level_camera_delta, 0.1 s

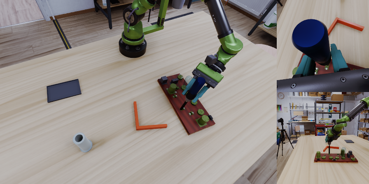R 231 448 296, -53 66 -53, -71 0 71, 36. Camera 588, 6 83 56, 100 -7 0

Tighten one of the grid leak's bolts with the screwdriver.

R500498500500500500464
